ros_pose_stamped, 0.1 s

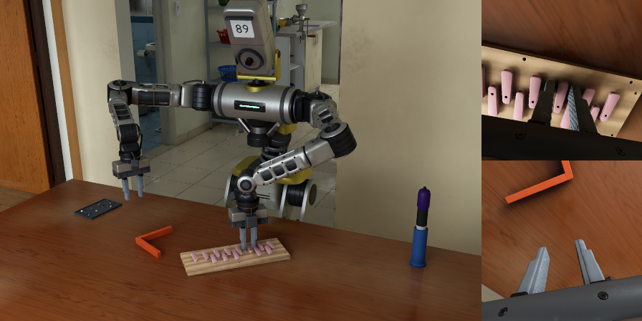R 429 -270 132, 0 0 -100, 87 -49 0, 36. L 403 135 27, 0 0 -100, -69 73 0, 20. Base. Camera 1757 828 829, -84 -44 -33, -46 89 -2
right_pose: {position: {x: 0.4294, y: -0.2705, z: 0.1317}, orientation: {x: -0.862, y: -0.507, z: 0.001, w: 0.002}}
right_gripper: {position: 0.0361}
left_pose: {position: {x: 0.4031, y: 0.1354, z: 0.0271}, orientation: {x: 0.370, y: -0.929, z: 0.002, w: 0.001}}
left_gripper: {position: 0.0199}
base: {forward: 0.0000, left: 0.0000, turn_left: 0.000}

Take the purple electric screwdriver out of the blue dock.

right_pose: {position: {x: 0.4295, y: -0.2704, z: 0.1317}, orientation: {x: -0.862, y: -0.508, z: 0.001, w: 0.002}}
left_pose: {position: {x: 0.4033, y: 0.1361, z: 0.0346}, orientation: {x: 0.370, y: -0.929, z: 0.003, w: 0.002}}
left_gripper: {position: 0.0269}
base: {forward: -0.0001, left: 0.0000, turn_left: 0.000}
